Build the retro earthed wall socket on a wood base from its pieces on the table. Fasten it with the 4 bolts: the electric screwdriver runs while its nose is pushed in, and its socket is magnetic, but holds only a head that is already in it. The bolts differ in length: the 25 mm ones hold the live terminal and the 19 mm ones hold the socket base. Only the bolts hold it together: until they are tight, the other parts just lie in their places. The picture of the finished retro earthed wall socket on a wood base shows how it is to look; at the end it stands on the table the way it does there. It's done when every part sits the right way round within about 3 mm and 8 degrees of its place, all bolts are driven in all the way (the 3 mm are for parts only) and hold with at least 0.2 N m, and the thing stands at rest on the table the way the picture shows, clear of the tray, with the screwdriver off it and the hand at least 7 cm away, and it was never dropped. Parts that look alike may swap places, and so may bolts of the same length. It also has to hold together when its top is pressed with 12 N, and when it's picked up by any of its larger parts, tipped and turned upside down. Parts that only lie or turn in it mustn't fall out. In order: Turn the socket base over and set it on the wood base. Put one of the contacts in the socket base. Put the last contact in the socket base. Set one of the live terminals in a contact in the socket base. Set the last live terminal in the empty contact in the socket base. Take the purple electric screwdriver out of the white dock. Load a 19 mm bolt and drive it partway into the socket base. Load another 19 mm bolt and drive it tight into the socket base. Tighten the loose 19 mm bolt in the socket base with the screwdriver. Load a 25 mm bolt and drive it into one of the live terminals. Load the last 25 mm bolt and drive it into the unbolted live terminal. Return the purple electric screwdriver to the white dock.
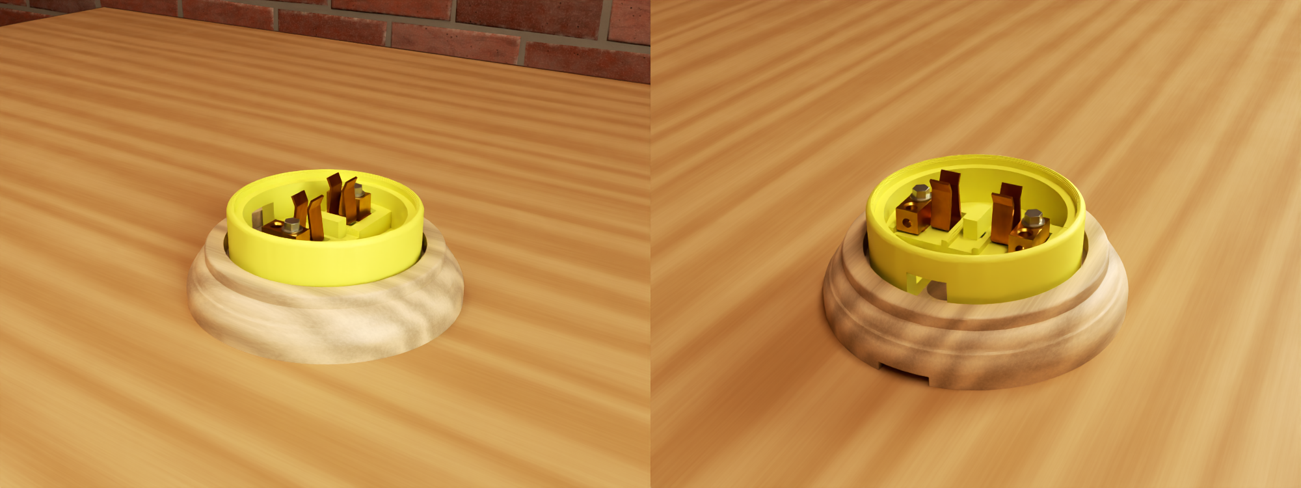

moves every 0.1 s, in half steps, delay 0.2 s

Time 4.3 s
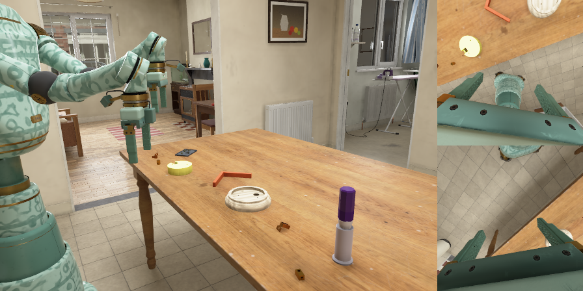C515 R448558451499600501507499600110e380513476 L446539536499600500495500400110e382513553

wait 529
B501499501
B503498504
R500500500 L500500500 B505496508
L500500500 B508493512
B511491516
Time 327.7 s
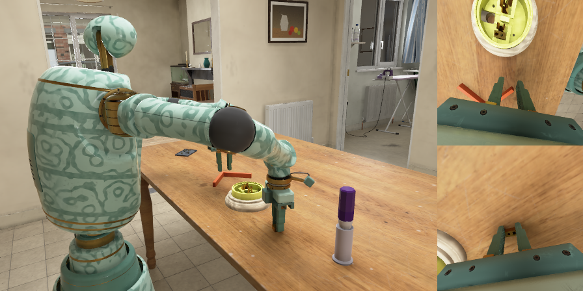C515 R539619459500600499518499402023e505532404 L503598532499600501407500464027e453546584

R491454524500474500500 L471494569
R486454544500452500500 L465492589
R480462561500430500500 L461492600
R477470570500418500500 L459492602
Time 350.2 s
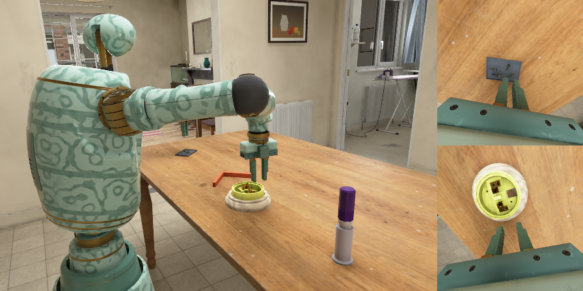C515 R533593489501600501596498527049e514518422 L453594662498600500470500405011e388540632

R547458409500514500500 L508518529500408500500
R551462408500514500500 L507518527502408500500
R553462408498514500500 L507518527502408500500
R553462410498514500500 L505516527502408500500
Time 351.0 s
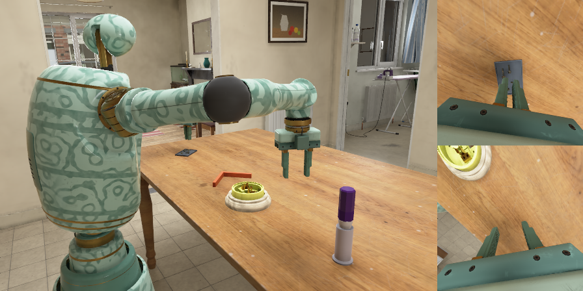C515 R553576452501600501600499507049e502518401 L456603672499600498586500448011e400542630

R552458412498514498500 L501534506502482500500
R552456412498514500500 L498522500
R550460413498514500500 L498508500
R545476420498514498500
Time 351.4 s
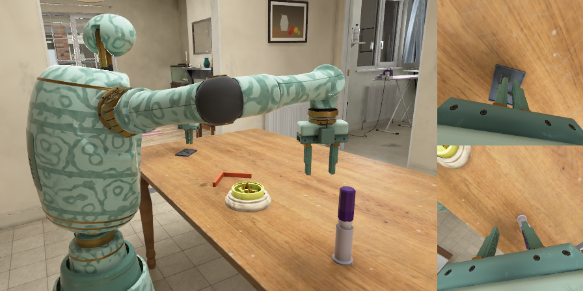C515 R564568434501600501600499497049e500517399 L457610674499600498595500468011e403545628

R537498431498510498500
R522518457498506498500
R509528482
R502522498
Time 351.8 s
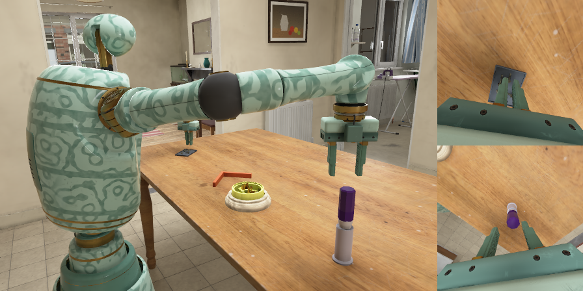C515 R571566421501600501599499490049e502516401 L457610674499600499595500467011e403545628

hold
R500500500
hold
hold
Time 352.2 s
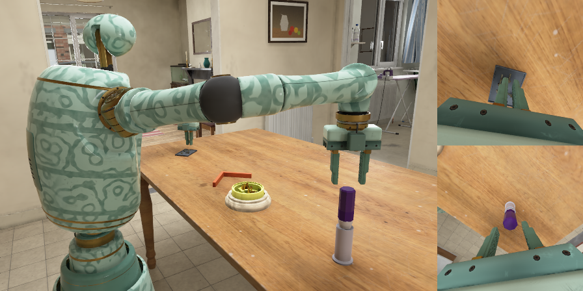C515 R572569420501600500599499489049e502517401 L457610674499600499594500467011e403545628

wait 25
R500504500
R500516500500498500500
R498532502500496500500
R498548500
R498558500
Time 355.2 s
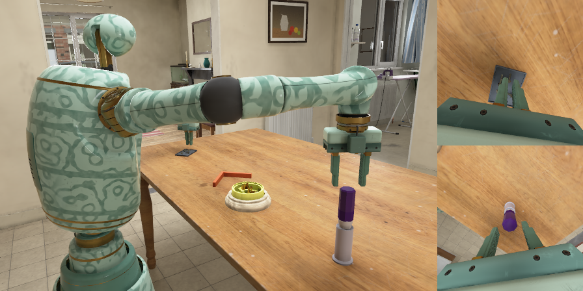C515 R572573421501600500600499491049e502518401 L457610674499600499594500467011e403545628

R498560500
R498556500
R500554500
R500548500
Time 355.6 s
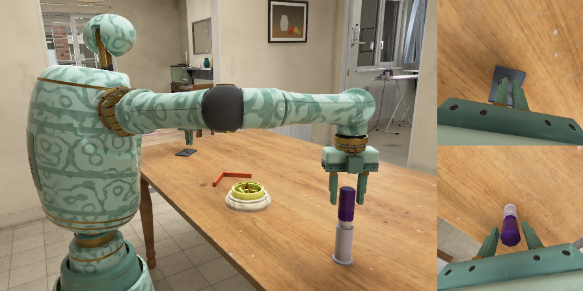C515 R572585421501600500600499491049e503522401 L457610674499600499594500467011e403545628

R500534500
R500520498
hold
R498502500
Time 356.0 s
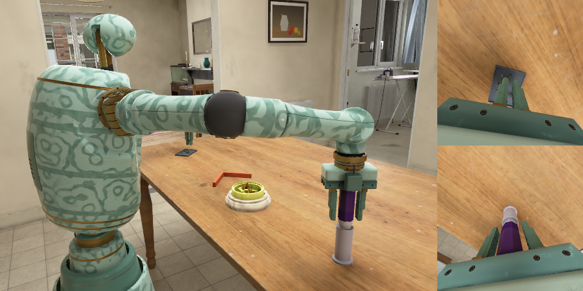C515 R572593421501600500600499491049e503525401 L457610674499600499594500467011e403545628

R498498500500500500460
R498498500500500500460
R500500498500500500460
R498500500500500500490
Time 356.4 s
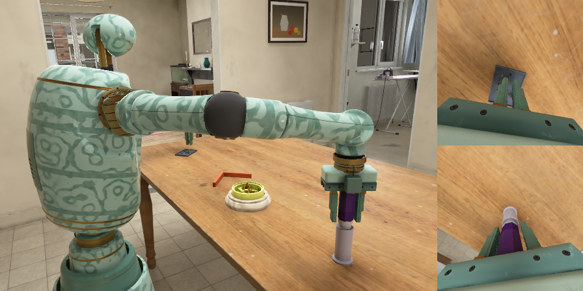C515 R572593421501600500600499491032e503525401 L457610674499600499594500467011e403545628

R498500498500500500490
R498500500500500500490
hold
hold
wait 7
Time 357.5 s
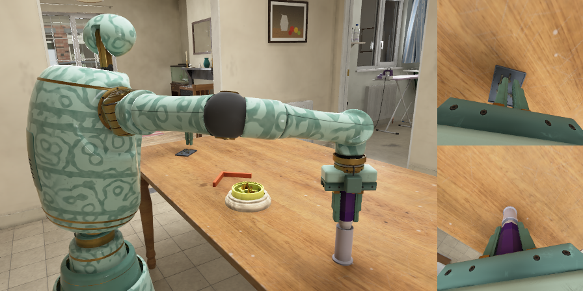C515 R572593421502600500600498491032e503525401 L457610674499600499594500467011e403545628

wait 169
R498492498 L500506500
R498476498 L500520500500502500500
R498450500 L500530500
R500424502 L498530500
R500410500 L500526500500502498500
R498408500 L500522500
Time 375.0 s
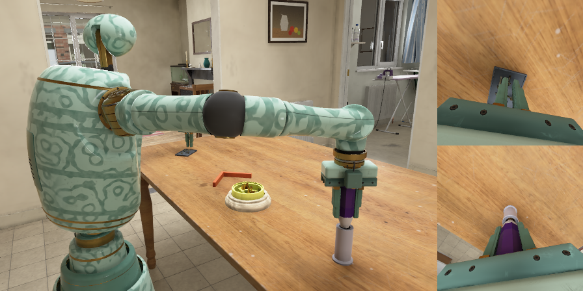C515 R572587421501600500600499491032e502523400 L457614674499600499594500466011e405547627

R498420500 L500514500
R500438502 L500506500
R502460500
hold
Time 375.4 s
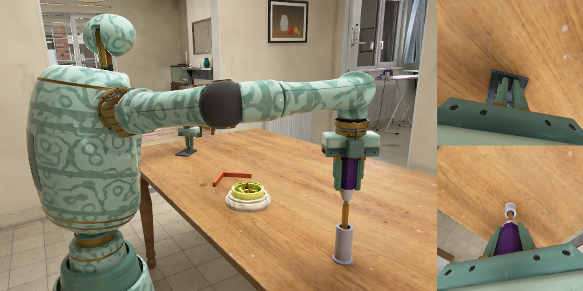C515 R571570421501600500600499491032e502518401 L457618674500600498594500466011e406549626

hold
hold
R498496500 L498498500500500500489
hold
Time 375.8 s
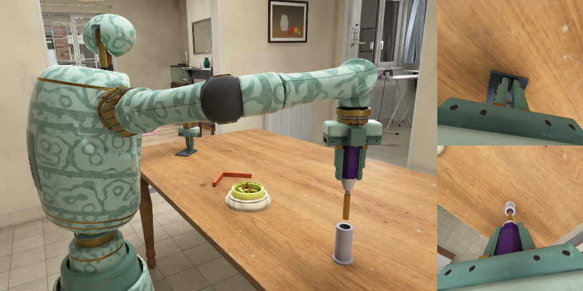C515 R572567421501600500600499491032e502517401 L457618674500600499594500466011e406549626

hold
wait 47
R498496502
R492496512502500502500e498492500 L498486500
R483496528 L500470498500498500500e491484508
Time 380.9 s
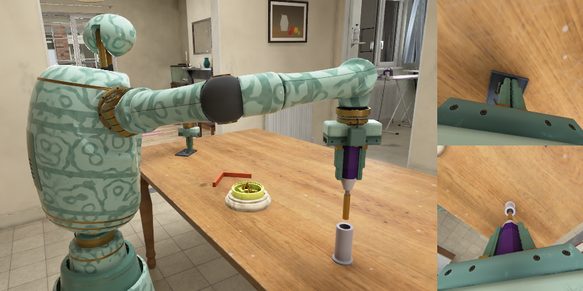C515 R572567421501600500600499491032e502517401 L457618674500600499594500466004e406549626

R469496549507500503500 L506454476495492497500
R457498570509500504500 L510450447487486494500
R447492584511500506500 L515448422482480493500
R442492589511500506500 L518456405478474492500
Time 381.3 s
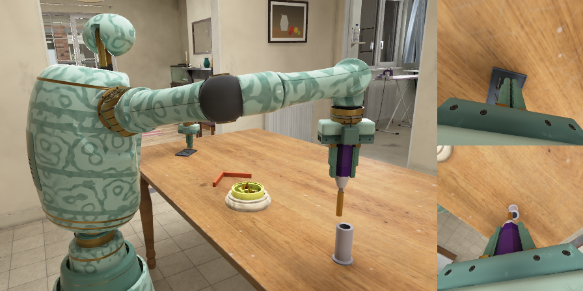C515 R567567428500600503600501491032e501517400 L458612671501600497595498469004e401545629

R443494591512500508500 L518464396474472493500
R445498592512500508500e505494507 L518470396472472493500
R443498595512500508500 L520472394472472493500
R441496595511500506500 L519472392472472493500
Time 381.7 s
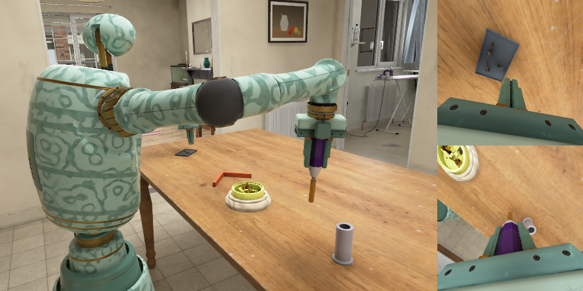C515 R556566447495599510599506491032e501518400 L462603652508598483599490488004e392542631

R439498594511500506500 L519476390471472496500
R441498593511500506500 L519478392471472496500
R441498593514500507500 L519480392471472498500
R441496593514500507500e518492527 L521482392469472498500
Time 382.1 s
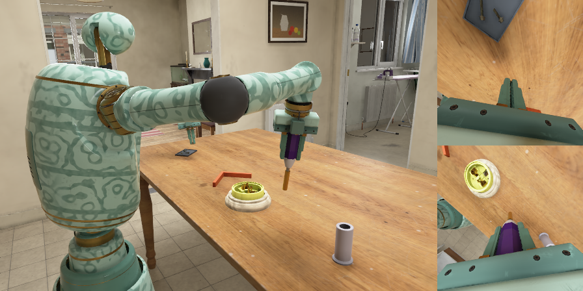C515 R544567466491598518599510492032e503517403 L467598630517593468598486510004e387541631

R443496595513500506500 L523486391469474498500e495506503
R444496599511500506500e524492540 L521488392469474498500
R444500597512500508500 L519496392467474500500e498520502
R443490595513500506500e523484544 L522492394467476500500
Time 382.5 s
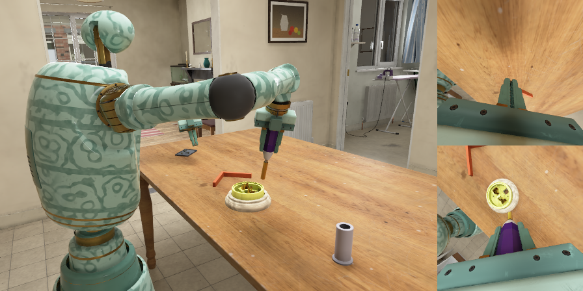C515 R534566483488596525599515493032e506517407 L471594611525586455595488529004e386541631

R440500589512500508500 L516510395470478502500
R446492596513500506500 L522506406474482501500
R443498595511500506500 L517518431484488501500
R444498597511500506500 L514520458
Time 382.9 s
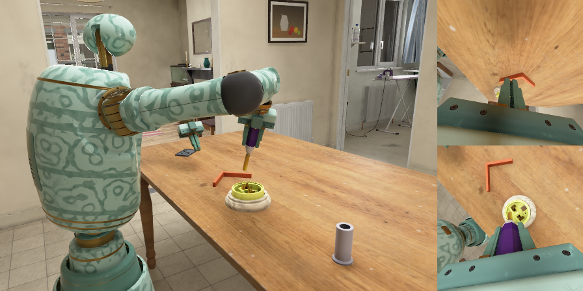C515 R521566505482593533598521495032e513516420 L476595588534574442587498549004e387547631

R444498597514500507500 L508514480
R441498595514500507500e520504567 L503506493
R443500593513500506500
R443502593511500506500
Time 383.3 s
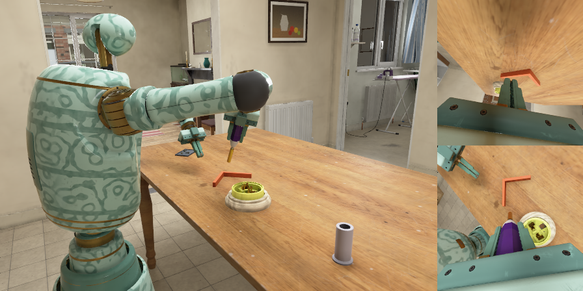C515 R511567523478590539597525496032e517517430 L478598580535571440586501552004e390549630

R445502592511500506500
R445502591511500506500 L498498498498500500500
R448504586511500506500
R452508579511502506500
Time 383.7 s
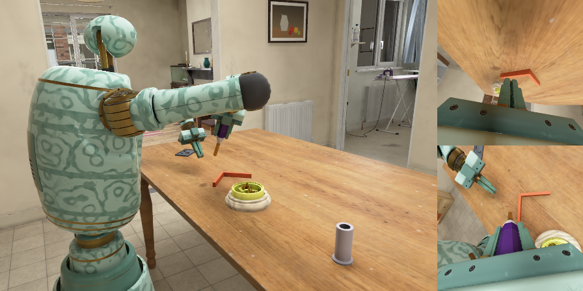C515 R497568544474585546595530499032e520519450 L478598580536571440586501552004e390550630

R465516558
R478522535504500501500
R491516516
hold
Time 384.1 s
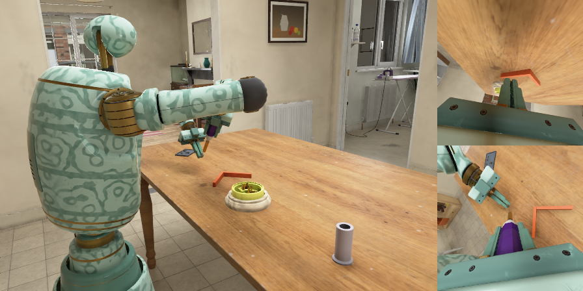C515 R489571558471581551594533500032e520523461 L478598580535571439586502552004e390550630

hold
hold
hold
hold
hold
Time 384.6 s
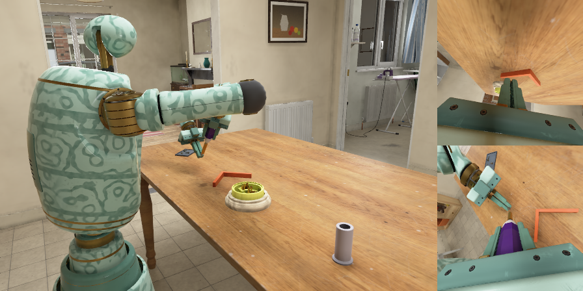C515 R488573560471581551594533501032e520523462 L478598580535571439586502552004e390550630

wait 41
R497500505502500500500
R494506513504500501500
R494510520507502503500
R495508517
R496506511502500502500
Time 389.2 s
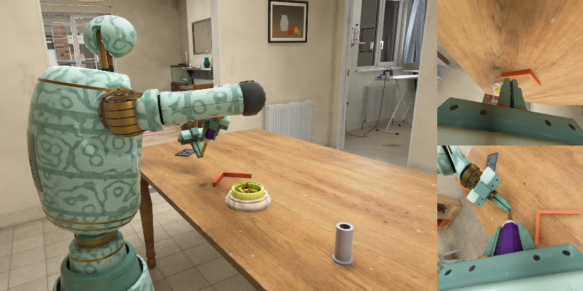C515 R487574562471579553594534501032e519525463 L478598580535571439586502552004e390550630

R496506509
R497504505494518513500 L498498500
R498502500481552536500e498498502
R498502498470578553500
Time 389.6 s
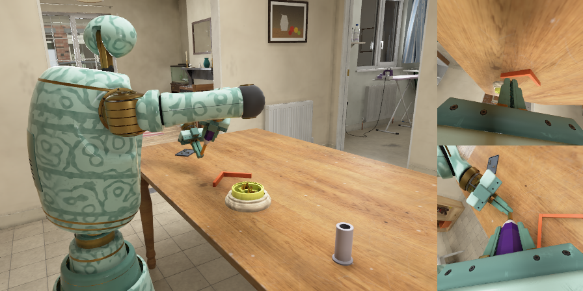C515 R487576564470579554593538496032e519527465 L478598580535571439586502552004e390550630

R498502498465588560500
R498502498465590562500
R498502500465588562500 L502496498
R498500498473568548500
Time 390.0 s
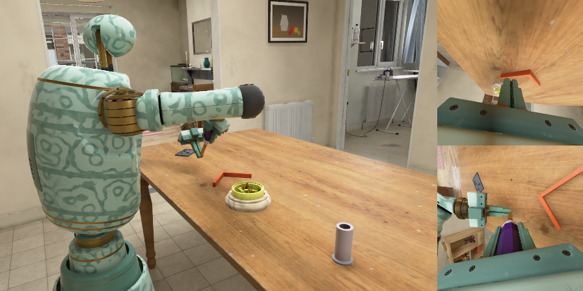C515 R487576565470579554551561439032e519527464 L478598580535571439586502552004e389550630

R496500501486536523500
R496500501505492493500
R496500501521448463500
R496500501530420445500
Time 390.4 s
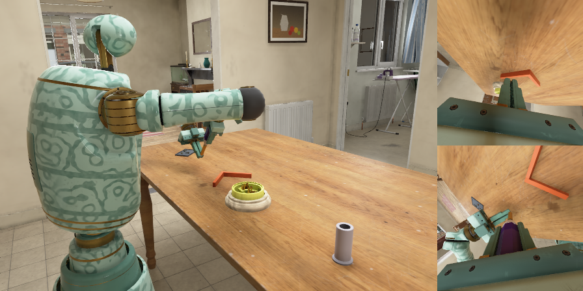C515 R487576565470579554520560423032e519528464 L478599580535571439586502552004e390550630

R496500501535410438500
R496500501535408438500
R498500500535408438500
R498500500527430452500
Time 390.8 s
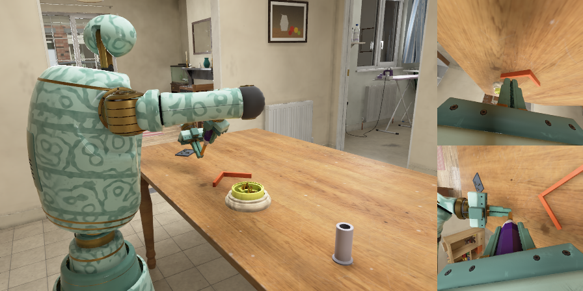C515 R487576564471579554579552468032e519527465 L478598580535571439586502552004e390550630

R498498498513464475500
hold
hold
hold
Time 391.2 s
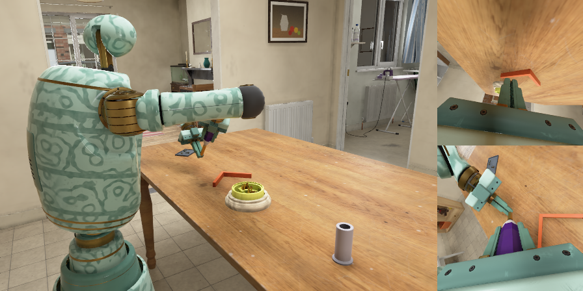C515 R486576565471579555594534501032e519527465 L478598580535571439586502552004e390550630

hold
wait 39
L500500500500500500515
L500500500500500500509
R500498500
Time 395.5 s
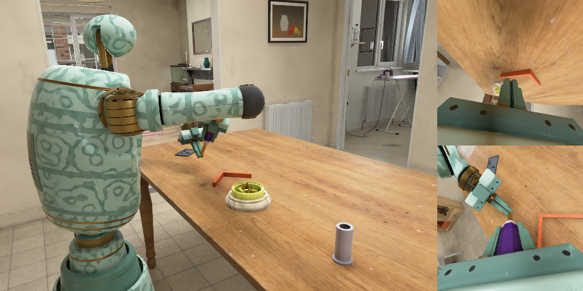C515 R486577564471579554594534501032e519527465 L478598580535571439586502552018e390550630

hold
L496494503
L492484512
R501494494 L487474527502500502500
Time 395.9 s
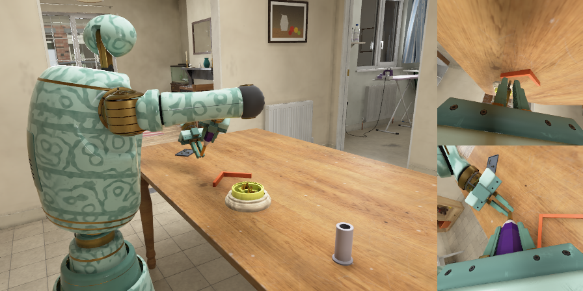C515 R487577565470579554594534501032e519527465 L478598580535571439586502552013e390550630

R507486482498500498500 L481468549507496507500
R517478464493500495500 L475468568513494512500
R530476435484500491500 L470474587516492517500
R541480410475500487500e499442451 L471486600520490520503
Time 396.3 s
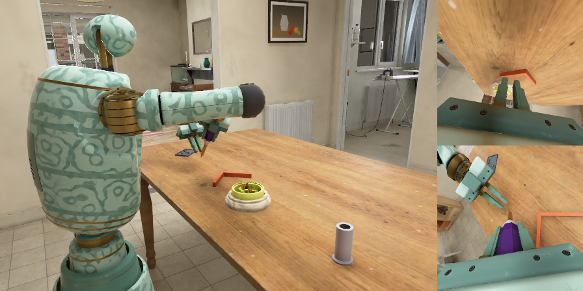C515 R488575561472580552594533500032e519525462 L475592590534575443584503554013e385545632

R547482399468500484500 L472496605523488522500
R551482396466500482500 L472504607523486522495
R550484392466500480500 L469510610523486522500
R550488390466500480500 L466510609525488522500
